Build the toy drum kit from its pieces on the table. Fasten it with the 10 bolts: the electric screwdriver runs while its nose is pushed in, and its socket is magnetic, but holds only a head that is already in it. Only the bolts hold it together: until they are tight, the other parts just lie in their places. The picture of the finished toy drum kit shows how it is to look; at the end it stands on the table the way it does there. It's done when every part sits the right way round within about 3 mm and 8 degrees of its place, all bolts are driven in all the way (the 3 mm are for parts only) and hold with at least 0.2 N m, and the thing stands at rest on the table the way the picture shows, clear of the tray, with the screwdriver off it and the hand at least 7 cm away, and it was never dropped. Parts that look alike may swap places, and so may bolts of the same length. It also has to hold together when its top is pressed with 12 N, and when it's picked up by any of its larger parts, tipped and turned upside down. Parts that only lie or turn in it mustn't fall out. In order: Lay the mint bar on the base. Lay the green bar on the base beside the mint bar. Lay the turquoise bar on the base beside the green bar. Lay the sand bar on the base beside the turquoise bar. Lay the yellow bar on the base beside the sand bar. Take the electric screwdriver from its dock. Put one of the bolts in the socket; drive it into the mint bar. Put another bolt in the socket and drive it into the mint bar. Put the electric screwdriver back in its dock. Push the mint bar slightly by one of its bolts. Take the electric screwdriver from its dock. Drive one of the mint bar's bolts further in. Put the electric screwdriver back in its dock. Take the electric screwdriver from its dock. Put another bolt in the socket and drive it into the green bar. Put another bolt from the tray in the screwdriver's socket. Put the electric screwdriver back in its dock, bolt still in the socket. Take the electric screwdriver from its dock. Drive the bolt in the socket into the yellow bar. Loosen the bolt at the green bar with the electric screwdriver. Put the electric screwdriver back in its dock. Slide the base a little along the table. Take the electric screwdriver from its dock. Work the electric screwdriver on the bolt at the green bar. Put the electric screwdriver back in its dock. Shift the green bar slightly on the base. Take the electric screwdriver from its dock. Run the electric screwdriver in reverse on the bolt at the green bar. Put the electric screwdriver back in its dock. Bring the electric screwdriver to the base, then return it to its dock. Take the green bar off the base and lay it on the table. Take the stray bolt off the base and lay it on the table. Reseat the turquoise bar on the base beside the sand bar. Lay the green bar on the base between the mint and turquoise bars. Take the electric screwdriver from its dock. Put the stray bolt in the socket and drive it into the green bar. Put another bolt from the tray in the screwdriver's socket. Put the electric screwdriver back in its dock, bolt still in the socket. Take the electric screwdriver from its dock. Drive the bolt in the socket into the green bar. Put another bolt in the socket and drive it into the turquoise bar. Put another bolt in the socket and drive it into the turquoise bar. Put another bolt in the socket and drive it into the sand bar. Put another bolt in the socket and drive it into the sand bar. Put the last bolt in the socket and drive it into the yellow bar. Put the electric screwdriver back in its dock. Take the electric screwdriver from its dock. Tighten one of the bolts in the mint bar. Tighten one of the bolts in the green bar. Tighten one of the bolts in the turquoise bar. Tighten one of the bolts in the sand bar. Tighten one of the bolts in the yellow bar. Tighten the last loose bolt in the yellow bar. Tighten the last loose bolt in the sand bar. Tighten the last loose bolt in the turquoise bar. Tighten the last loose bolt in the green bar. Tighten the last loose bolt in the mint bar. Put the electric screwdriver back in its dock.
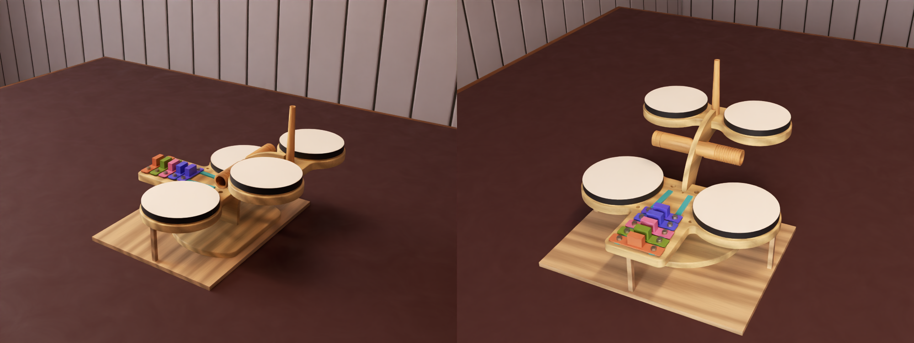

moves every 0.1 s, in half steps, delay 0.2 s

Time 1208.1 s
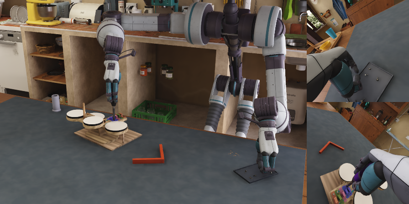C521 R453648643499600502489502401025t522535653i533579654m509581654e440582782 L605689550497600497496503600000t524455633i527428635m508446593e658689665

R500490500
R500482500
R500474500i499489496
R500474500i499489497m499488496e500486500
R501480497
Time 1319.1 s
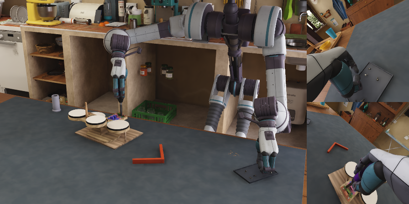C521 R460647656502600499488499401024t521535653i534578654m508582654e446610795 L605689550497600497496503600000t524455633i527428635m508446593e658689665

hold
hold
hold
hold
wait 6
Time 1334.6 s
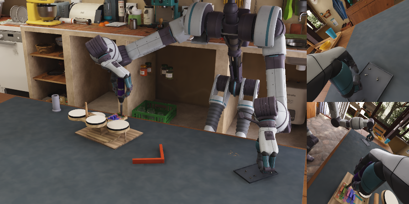C521 R460647656502600500585499448024t522535653i534579654m509582654e450631769 L605689550497600497496503600000t524455633i527428635m508446593e658689665

hold
hold
hold
hold
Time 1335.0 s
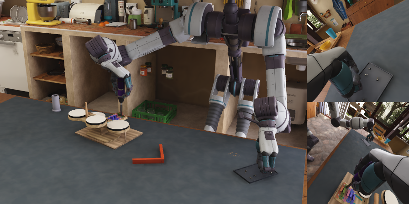C521 R460647656502600500585499448024t522535653i534578654m509582654e450631769 L605689550497600497496503600000t524455633i527428635m508446593e658689665

hold
R502500499
hold
R503498501
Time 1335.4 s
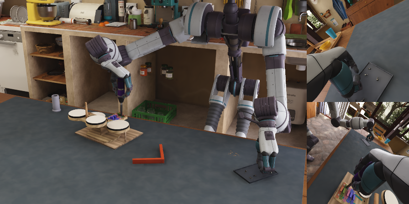C521 R460647656502600500585499448024t522535653i534578654m509582654e450631769 L605689550497600497496503600000t524455633i527428635m508446593e658689665

hold
R503500501t502525492
hold
hold
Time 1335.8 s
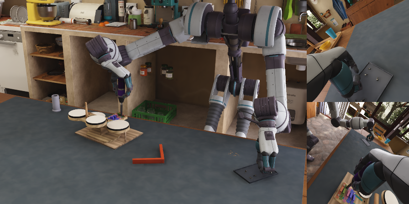C521 R461647656501600500585499448024t522535653i534578654m509582654e450631769 L605689550497600497496503600000t524455633i527428635m508446593e658689665

hold
hold
hold
hold
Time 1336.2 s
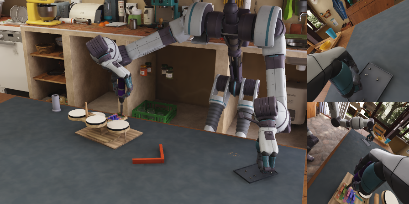C521 R461647656501600500585499448024t522535653i534579654m509582654e450631769 L605689550497600497496503600000t524455633i527428635m508446593e658689665

hold
hold
hold
hold
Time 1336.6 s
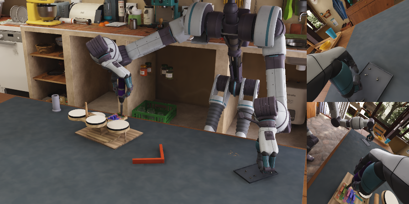C521 R461647656501600500585499448024t522535653i534579654m509582654e450631769 L605689550497600497496503600000t524455633i527428635m508446593e658689665

hold
Re506512494
hold
hold
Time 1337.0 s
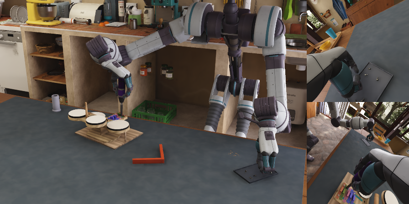C521 R461647656501600500585499448024t522535653i534579654m509582654e450632769 L605689550497600497496503600000t524455633i527428635m508446593e658689665

R503500501502500499500
hold
hold
R500500500
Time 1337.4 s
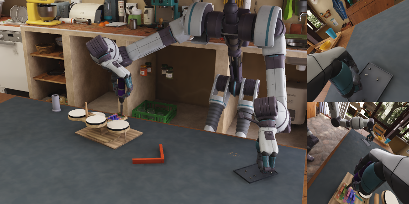C521 R461647657501600501585499448024t522535653i534579654m509582654e450633768 L605689550497600497496503600000t524455633i527428635m508446593e658689665

hold
hold
hold
hold
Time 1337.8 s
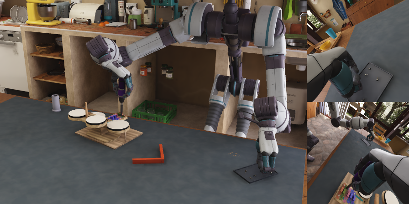C521 R461647656501600501585499448024t522535653i534579654m509582654e450633768 L605689550497600497496503600000t524455633i527428635m508446593e658689665

hold
R503500501
Rt501525492
R503498501
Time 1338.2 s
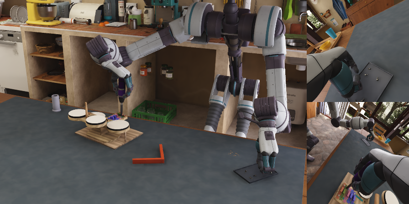C521 R461647656501600501585499448024t522535653i534579654m509582654e450633768 L605689550497600497496503600000t524455633i527428635m508446593e658689665

hold
R503500501
hold
hold
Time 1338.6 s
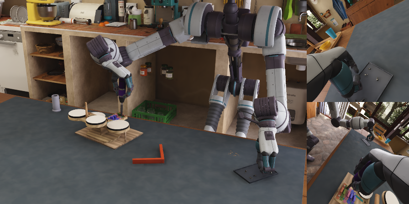C521 R461647657501600501585499448024t522535653i534579654m509582654e450633768 L605689550497600497496503600000t524455633i527428635m508446593e658689665

hold
hold
hold
hold
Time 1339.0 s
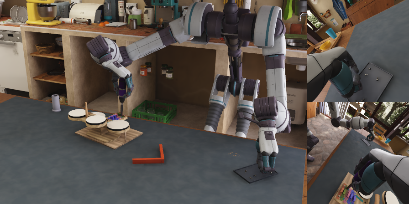C521 R461647657501600501585500448024t522535653i534579654m509582654e450633768 L605689550497600497496503600000t524455633i527428635m508446593e658689665

hold
hold
hold
hold
